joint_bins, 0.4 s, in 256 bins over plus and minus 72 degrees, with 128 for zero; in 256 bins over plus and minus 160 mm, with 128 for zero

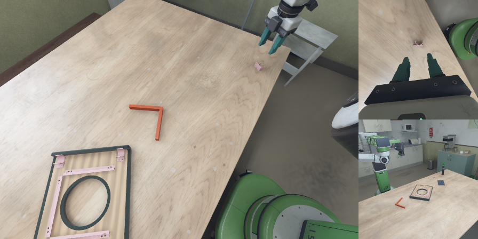R joints 113 102 -122 86 -74 60 84, 474 -490 122, 0 1 -100, -88 47 0, 45. Torso joints 403. Base. Head -57 63. Camera 476 142 544, 24 -38 -89, -84 -54 0

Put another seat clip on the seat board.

127 122 124 120 127 125 134 123 128 128 128 128 128 128
